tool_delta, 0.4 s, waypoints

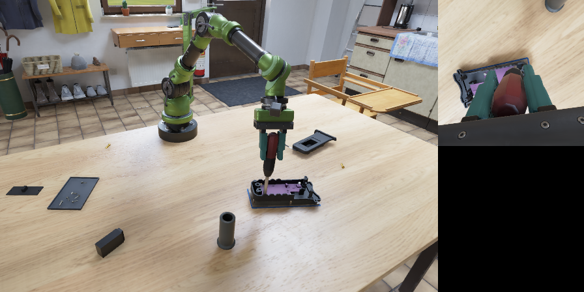R 152 399 622, 2 96 -29, -100 1 -3, 35. Camera 584, 2 52 86, 100 -3 0

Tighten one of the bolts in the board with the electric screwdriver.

R499500502499500500465
